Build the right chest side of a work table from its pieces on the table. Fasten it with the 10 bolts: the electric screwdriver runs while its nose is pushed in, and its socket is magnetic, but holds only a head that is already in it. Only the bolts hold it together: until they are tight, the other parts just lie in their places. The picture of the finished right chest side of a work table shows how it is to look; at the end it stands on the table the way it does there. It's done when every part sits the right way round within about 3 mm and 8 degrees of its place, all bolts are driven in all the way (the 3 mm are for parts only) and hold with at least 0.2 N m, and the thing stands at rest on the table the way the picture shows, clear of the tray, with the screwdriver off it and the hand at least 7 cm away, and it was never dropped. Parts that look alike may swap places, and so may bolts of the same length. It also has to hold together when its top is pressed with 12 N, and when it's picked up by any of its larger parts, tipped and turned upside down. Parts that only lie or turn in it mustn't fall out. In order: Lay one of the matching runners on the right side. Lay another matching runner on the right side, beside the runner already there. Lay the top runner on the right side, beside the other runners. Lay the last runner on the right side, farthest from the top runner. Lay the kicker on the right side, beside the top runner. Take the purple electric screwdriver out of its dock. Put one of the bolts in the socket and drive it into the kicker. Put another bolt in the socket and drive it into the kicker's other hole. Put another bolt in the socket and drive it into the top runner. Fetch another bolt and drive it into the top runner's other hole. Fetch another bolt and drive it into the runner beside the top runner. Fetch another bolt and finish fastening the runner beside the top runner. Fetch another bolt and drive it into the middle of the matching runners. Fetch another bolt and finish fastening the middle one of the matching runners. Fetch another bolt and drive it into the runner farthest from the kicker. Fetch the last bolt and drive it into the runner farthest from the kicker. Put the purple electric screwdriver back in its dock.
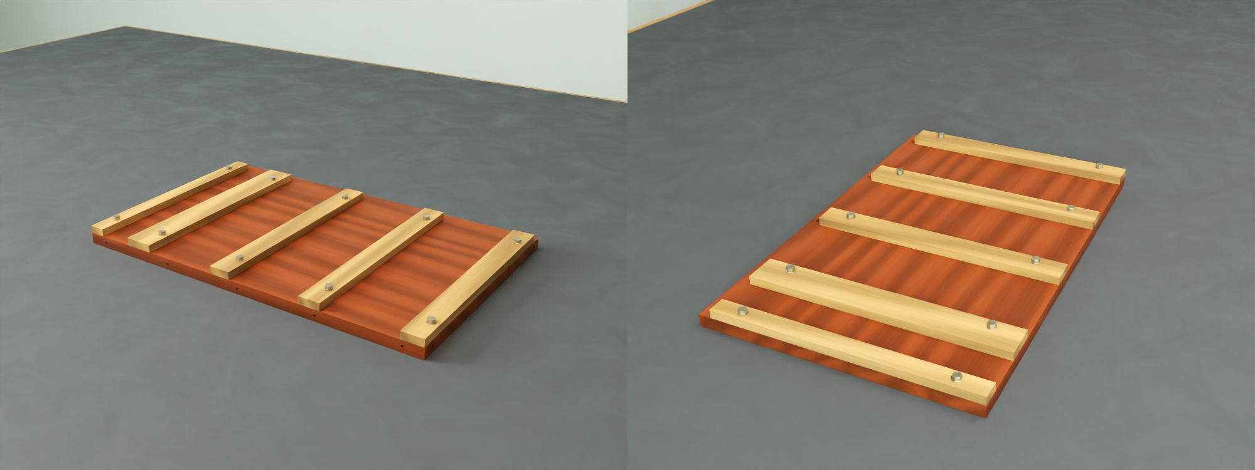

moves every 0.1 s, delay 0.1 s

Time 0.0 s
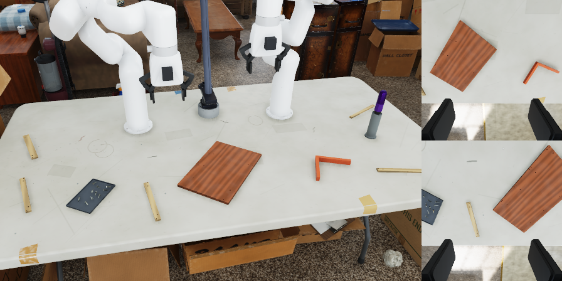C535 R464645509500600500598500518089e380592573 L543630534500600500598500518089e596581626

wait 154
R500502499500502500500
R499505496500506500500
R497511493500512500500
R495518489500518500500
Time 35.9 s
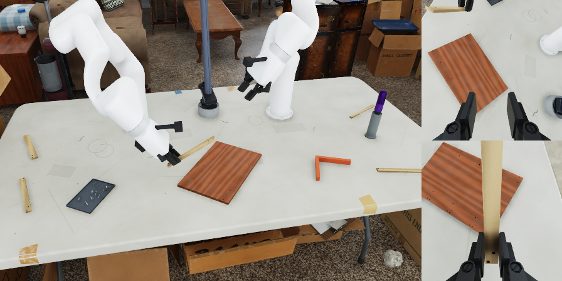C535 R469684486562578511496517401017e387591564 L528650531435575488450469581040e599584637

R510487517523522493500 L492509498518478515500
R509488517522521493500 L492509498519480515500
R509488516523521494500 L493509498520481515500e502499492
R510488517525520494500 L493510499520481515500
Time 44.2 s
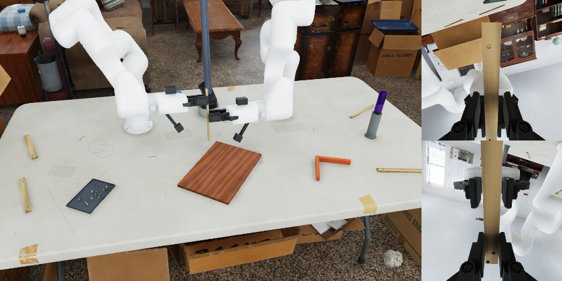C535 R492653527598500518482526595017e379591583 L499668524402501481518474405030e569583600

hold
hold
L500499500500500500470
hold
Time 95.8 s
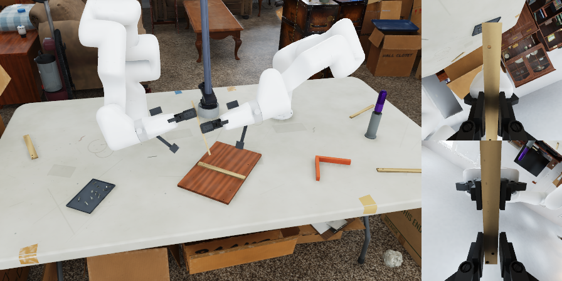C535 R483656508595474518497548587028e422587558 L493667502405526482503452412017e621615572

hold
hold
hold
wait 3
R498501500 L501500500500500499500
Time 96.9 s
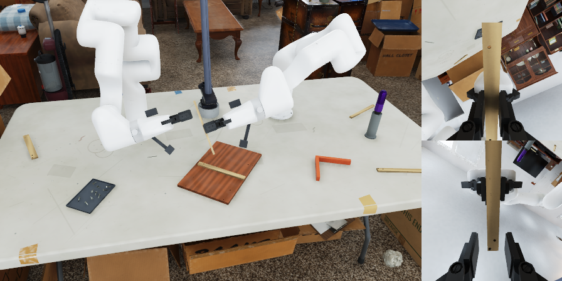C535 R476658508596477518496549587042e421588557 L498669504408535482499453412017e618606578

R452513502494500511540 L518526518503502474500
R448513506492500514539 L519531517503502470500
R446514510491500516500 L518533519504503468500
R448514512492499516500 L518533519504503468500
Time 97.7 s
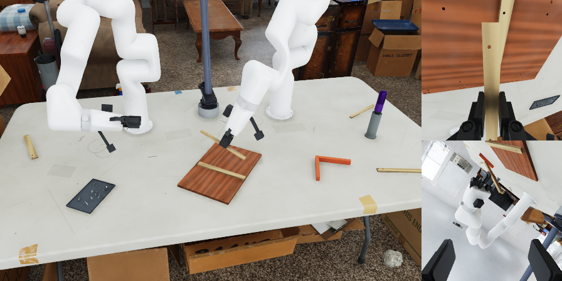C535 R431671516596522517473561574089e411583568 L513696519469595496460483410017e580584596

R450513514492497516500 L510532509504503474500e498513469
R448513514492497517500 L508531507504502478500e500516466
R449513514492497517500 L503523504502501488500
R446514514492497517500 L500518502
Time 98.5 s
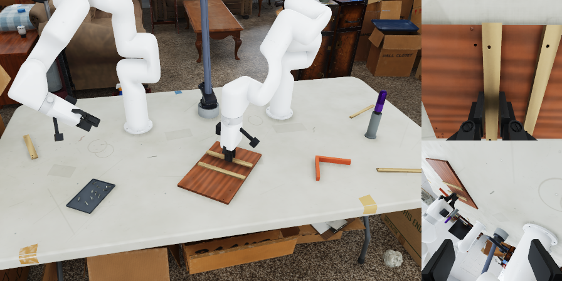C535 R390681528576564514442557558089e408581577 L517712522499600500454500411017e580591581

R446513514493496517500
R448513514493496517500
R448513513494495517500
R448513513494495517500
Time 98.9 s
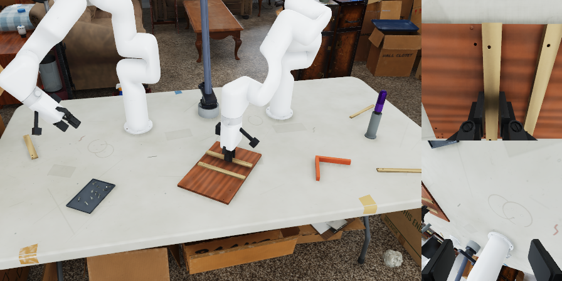C535 R366687535557581510426546549089e407581579 L516712522499600500454500411017e580591581

R448513513494495517500
R448512514495495517500
R447512514495495517500
R446512514495495517500
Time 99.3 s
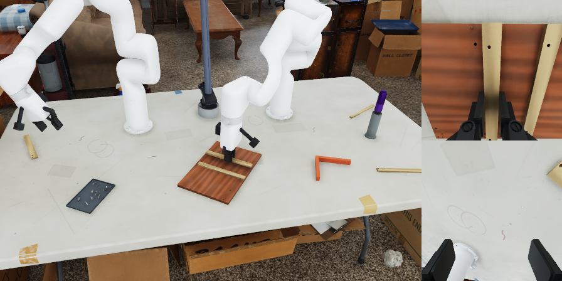C535 R341693542533594506412528539089e405582578 L516712522499600500454500411017e580591581

R447512513495495517500
R447512512496495517500
R454511511497496515500
R462510509497496513500e494505486
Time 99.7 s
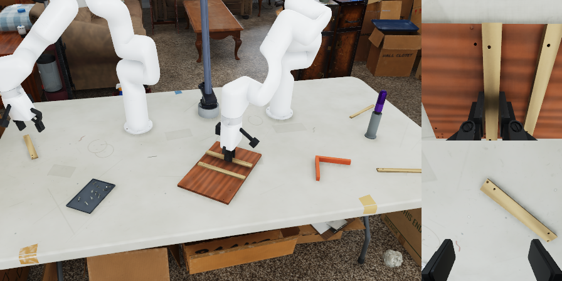C535 R321697547513599503406511532089e402583574 L516712522499600500454500411017e580591581

R473508505497497510500
R481506503498498507500
hold
R498501499500500502500
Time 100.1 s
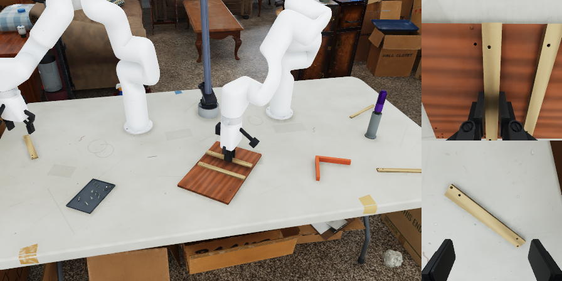C535 R311700550501600500404501529089e399585568 L516712522499600500454500411017e580591581

hold
hold
hold
hold
hold
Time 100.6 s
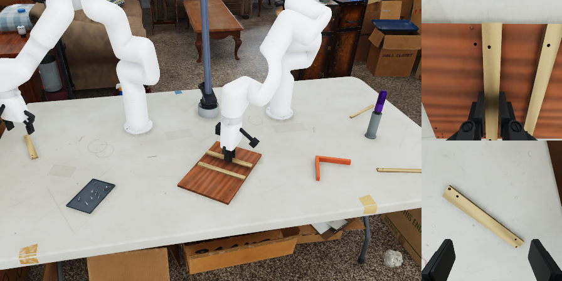C535 R311700550500600500404500529089e399585569 L516712522499600500454500411017e580591581

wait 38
L501501501e504502498
L502501502
L503502504e505501499
L502502504
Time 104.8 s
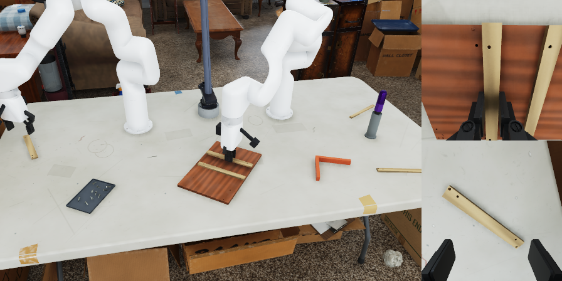C535 R311700550500600500404500529089e399585569 L517712523499600500454500411017e581591581

L503503505500500499500e505501499
L501502504
L502501504e505501499
L501501504
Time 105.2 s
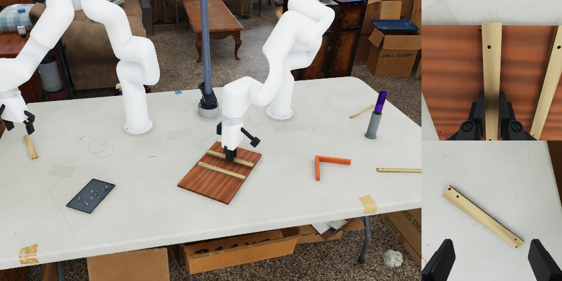C535 R311700550500600500404500529089e399585569 L518713525500600500454500411017e583591580

L501501503e505501499
L500501502
L501502500e506503496
L500503500
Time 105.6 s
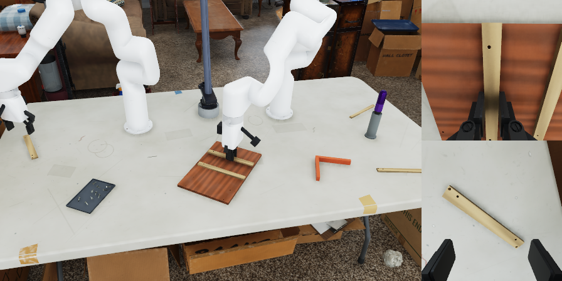C535 R311700550500600500404500529089e399585569 L518713526500600500454500411017e585592580

Le506504495
L500501500
L500502499e506504495
L499503500
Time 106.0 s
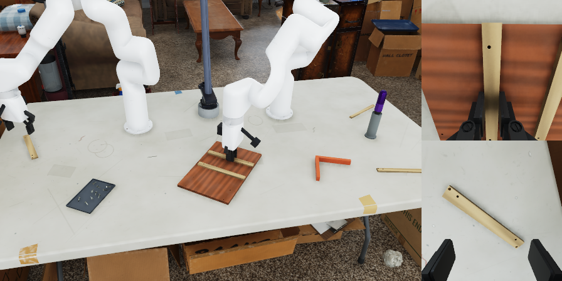C535 R311700550500600500404500529089e399585569 L518714526500600500454500411017e587593578

L500503500e506505495
L500500500e499499501
hold
hold
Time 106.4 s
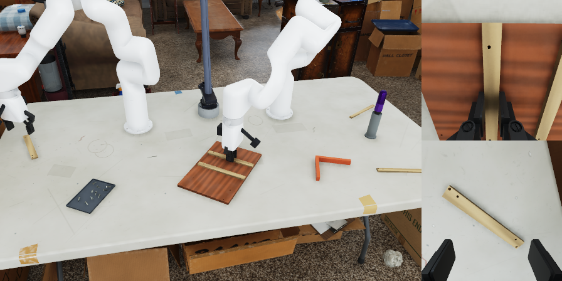C535 R311700550500600500404500529089e399585569 L518714526500600500454500411017e588594577

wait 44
L500501500
hold
L500502500
hold
L500501500499501500500
hold
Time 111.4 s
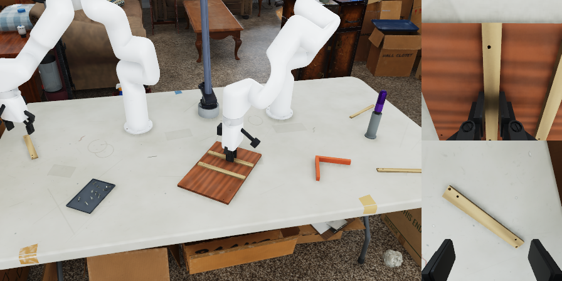C535 R311700550500600500404500529089e399585569 L518715526500600500454500411017e588594577

L500501500500500500500
hold
hold
hold
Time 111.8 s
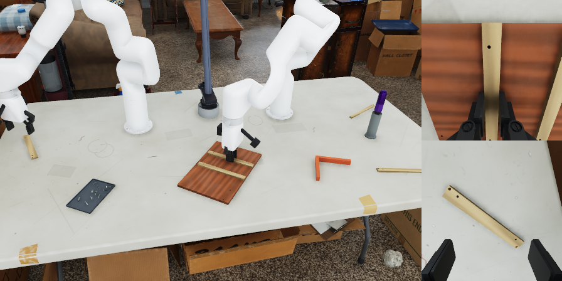C535 R311700550500600500404500529089e399585569 L518715526500600500454500411017e588594577

hold
hold
Le511507494
hold
hold
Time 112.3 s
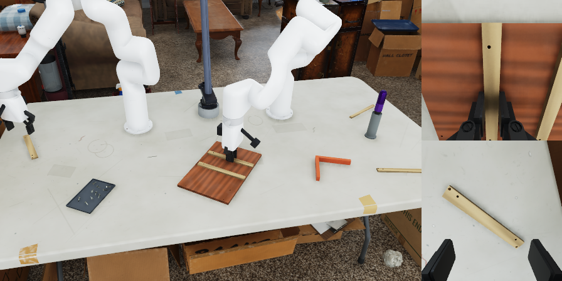C535 R311700550500600500404500529089e399585569 L518715526500600500454500411017e589595576

hold
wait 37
L500499500500500500514
hold
L500500499
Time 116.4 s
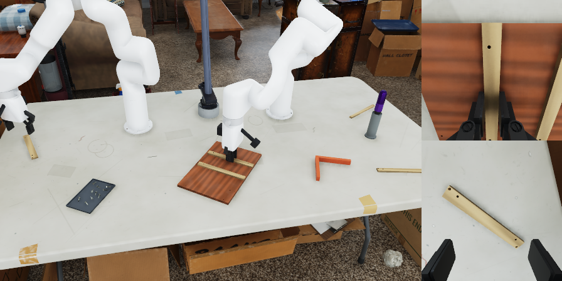C535 R311700550500600500404500529089e399585569 L518715526500600500454500411017e590596576

hold
hold
hold
hold
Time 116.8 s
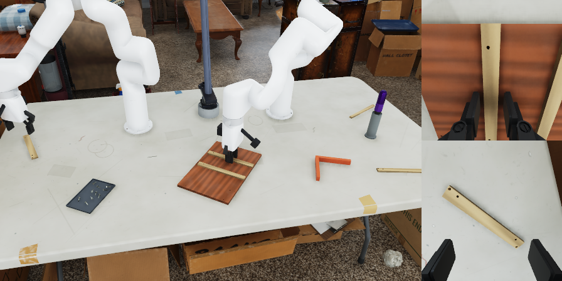C535 R311700550500600500404500529089e399585569 L518715526500600500454500411031e590596576

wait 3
L500498500
L499493501
L501485501
L508475501
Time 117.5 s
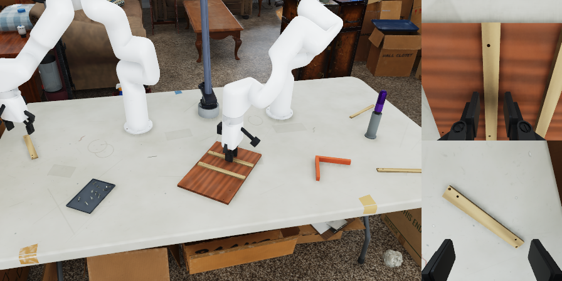C535 R311700550500600500404500529089e399585569 L518711526500600500453500412031e591594578

L518468502
L528465505
L537467507e516484543
L544472507
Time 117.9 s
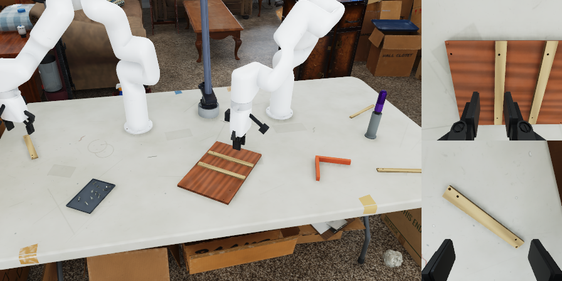C535 R311700550500600500404500529089e399585569 L527699527500600499454499411031e594588589

L546476507e537501531
L542479507
L534482506
L523487505
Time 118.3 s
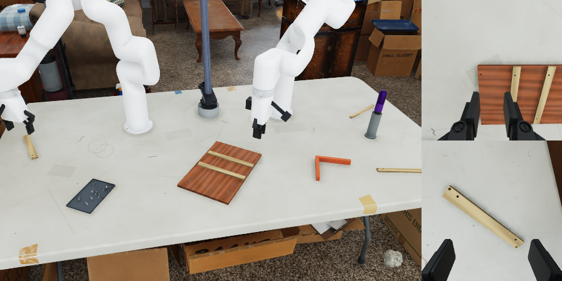C535 R310700550500600500404500529089e399585569 L545688530499600499454498411031e608587604

L516492503e514506508
L507496502
hold
L500500500
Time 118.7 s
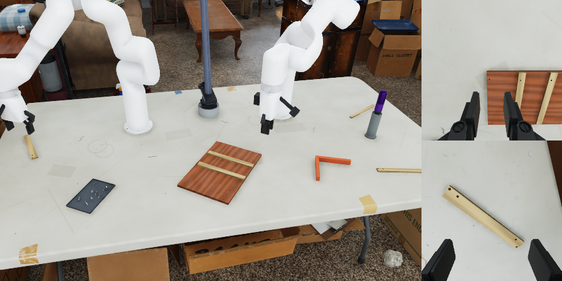C535 R311700550500600500404500529089e399585569 L550685531500600499453499411031e615590609

hold
L500500500
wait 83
R500500500500500500460
R502501498500497500460
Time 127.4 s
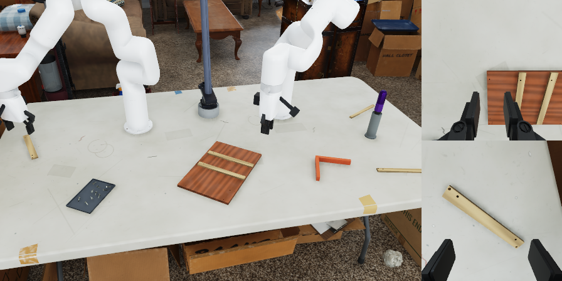C535 R311700550500600500404500529089e399585569 L551685531500600500454500411031e615589609

R504502496500493500460
R507504494500488500460
R509506491500482500462
R512509488500477500500
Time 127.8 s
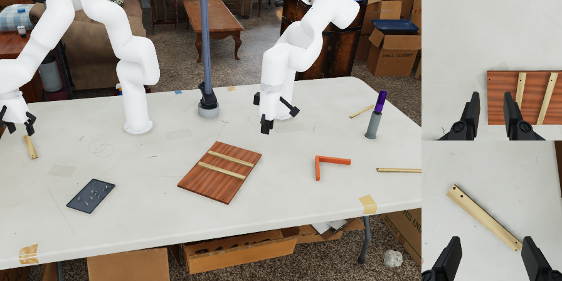C535 R313701548500600500401500516066e400585569 L551685531500600500454500411031e615589609

R513511487500473500500
R512513488500472500500
R511515488500471500500
R509515491500473500500
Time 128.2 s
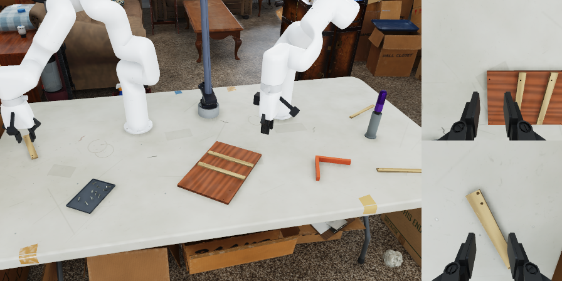C535 R317706543500600500402500481042e400585569 L551685531500600500454500411031e615589609

R507515493500477500500
R504515497500484500500
R502515498500491500500
R500512500
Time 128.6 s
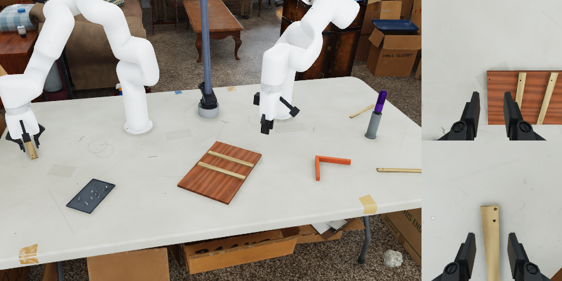C535 R320713540500600501415500447042e397587565 L551685531500600500454500411031e615589609

R500509500499499500500
R499506500
R501506500500500500460
R501503499500500500460
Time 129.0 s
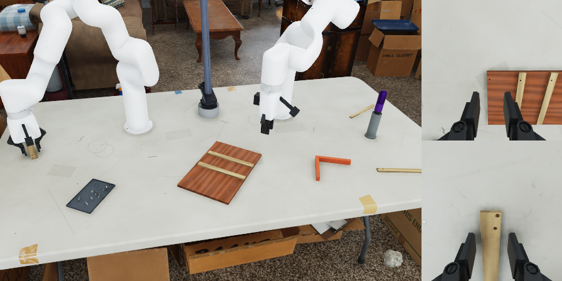C535 R320717540500600500416500446042e396588563 L551685531500600500454500411031e615589609

R499500501500500500460
R499499500500500500461
R500500499
hold
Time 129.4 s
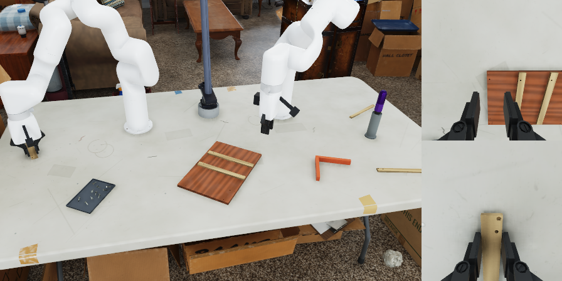C535 R320718540500600500416500446024e395589563 L551685531500600500454500411031e615589609

hold
hold
R500500500
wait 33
L500500500500500500516
R500495500 L498498497499502501500
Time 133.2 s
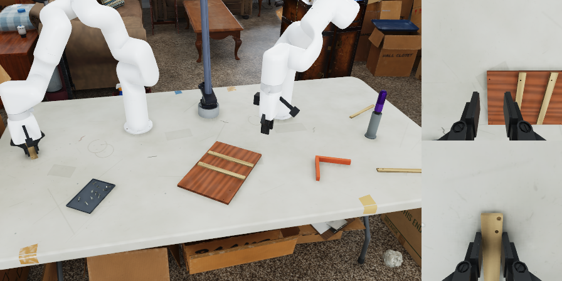C535 R320718540500600500416500446024e395589563 L551685531500600500454500411031e615589609

R500488500501501500500 L495496493497505504500
R508477498502505497500 L490492485494509507500
R520470498505509494500 L486488479492514510500
R533470498508513491500 L480484473488518512500e519514492
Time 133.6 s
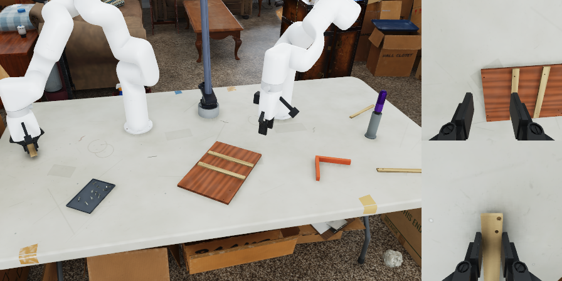C535 R323711539503600502414503450024e400585568 L547683527492600494445491417047e619592608

R546477498511517488500 L479483468485520513500
R553483497514520487500 L476480466482522513500
R554487498516520488500 L476478467481521512500
R556489498516519488500 L473477470480520511500e515518484
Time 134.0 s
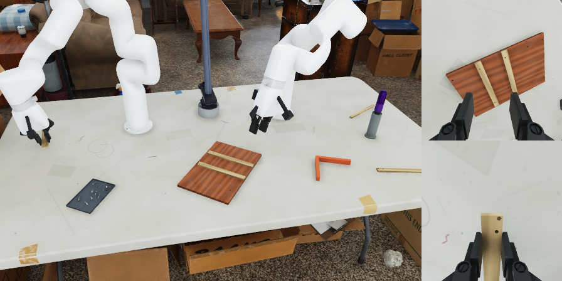C535 R339702538518597513406521472024e405582575 L539676515473594480429466438047e624597604

R557491497517519489500 L470478473478520511500
R557491497518519490500 L466479482477519510500
R557490498519518490500 L461481496476517509500
R557490499520517491500 L461485513475516508500e491492498
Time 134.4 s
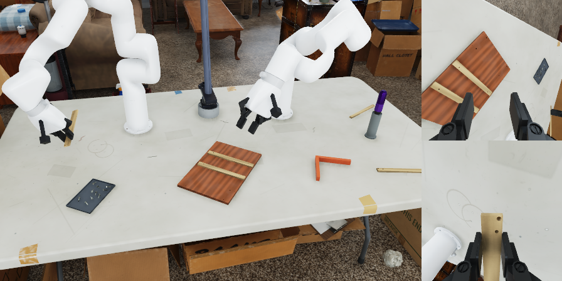C535 R364698537538588528408538507024e407582576 L526667504451579465423441476047e629603596

R557491498521516492500 L467490524474514508500e472473508
R549493499519514493500 L473496530477513507500
R536495499514510495500 L480500528483510505500e404444524
R529496498512508496500 L487501521487507503500e416467519
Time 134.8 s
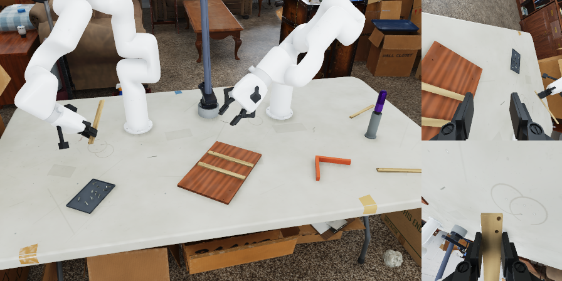C535 R386694536555574540417540539024e409582573 L511662512434558452429432516047e613591600

R528497498511507496500 L492501515486505503500
R532496498513508496500 L485499520484506504500
R540494498518509496500 L482499522480506505500
R548493497521510496500 L480501522479505504500
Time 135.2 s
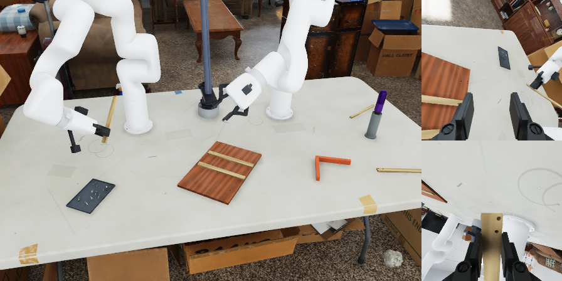C535 R402692535565560546426534558024e410584567 L504661522425541448436435541047e588582602

R551492496522510496500 L483505516483502502500
R554492496524510496500 L483505511489501501500
R556492496526509496500 L488504503494500500500
R553492497526508496500e513511476 L493503498497500500500
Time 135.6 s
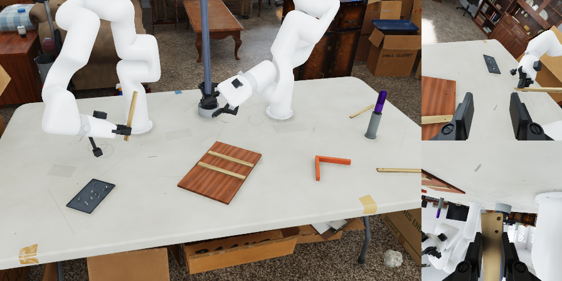C535 R425688533574539554437514576024e414586560 L497662528421527444440444557047e589587589

R554491498526506496500
R554491498527505497500
R553492496527504498500
R553493496527503497500
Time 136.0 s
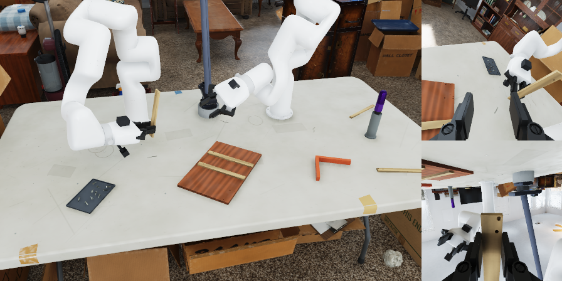C535 R448684532580513558443484581024e420592550 L495663527421526444440445558047e589588587

R553492496527502497500
R550492496525500497500
R546492496523499498500
R537494497519499498500
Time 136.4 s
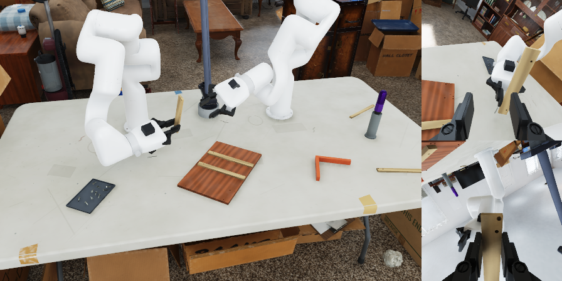C535 R468681530580490559443460571024e425597543 L495663527421526444440445558047e589588587

R527496497514499499500
R517498498509500499500
R511498498505500499500
R507499500503500500500
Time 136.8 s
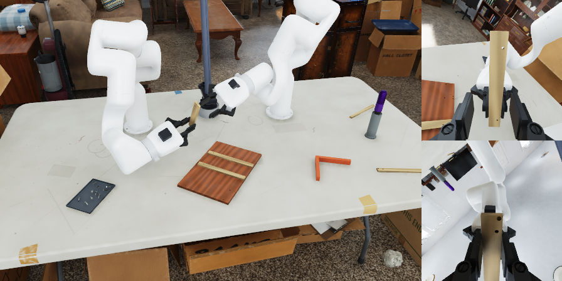C535 R481679529579475556441446559024e430603538 L495663527421526444440445558047e589588587

R502500499
hold
hold
R500500500
hold
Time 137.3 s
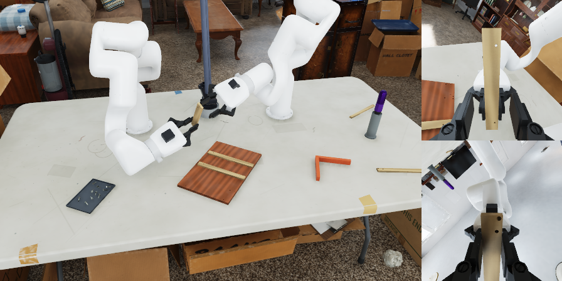C535 R482679529579474556441445558024e430603538 L495663527421526444440445558047e589588587

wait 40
L498500499500500500490
L495502497
L492503495
L490504494
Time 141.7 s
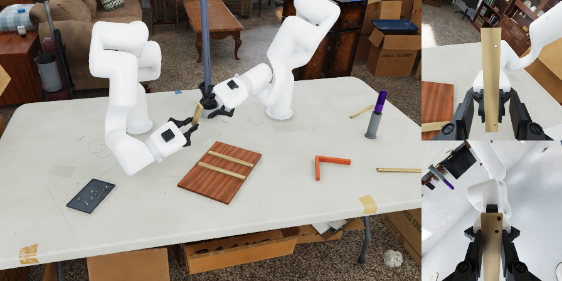C535 R482679529579474556441445558024e430602538 L493664526421526444440444558039e589590584

L490504494
L492504494501500500500
L493503495e503508489
L495502496
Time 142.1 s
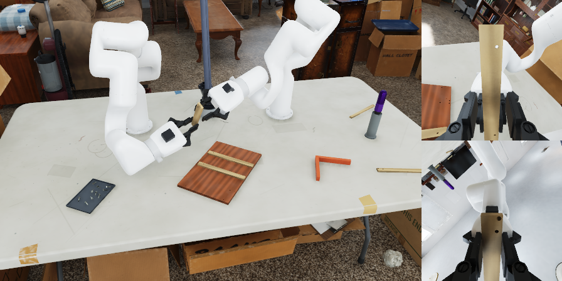C535 R482679529579474556441445558024e430602538 L490665524421526444441444558037e588592580

L497501498
L497500499
L498501499
hold
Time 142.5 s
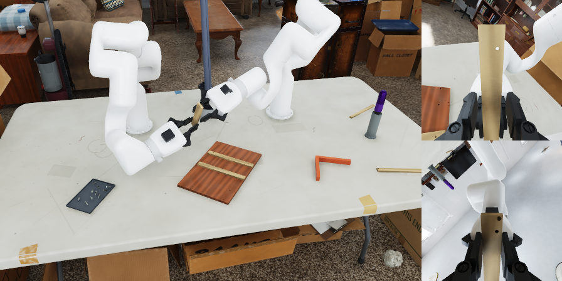C535 R482679529579474556441445558024e430602538 L488666523421526444441444558037e589594578

hold
L500500500500500501463
hold
L500500500500500500500
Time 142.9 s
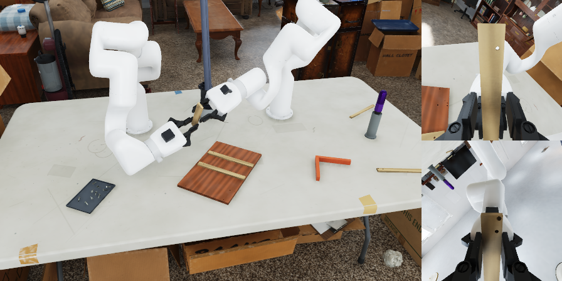C535 R482679529579474556441445558024e430602538 L488666523421526444441443558037e589594577

hold
hold
hold
hold
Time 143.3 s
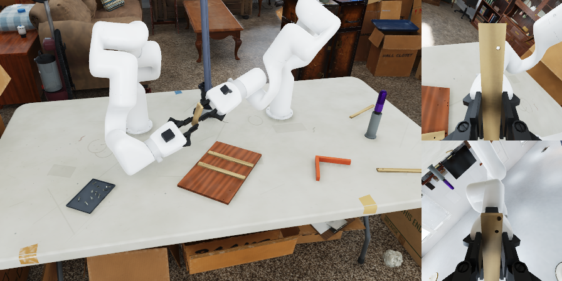C535 R482679529579474556441445558024e430602538 L488666523421526444441444558024e589594577

hold
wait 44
R500500500500500500517
hold
hold
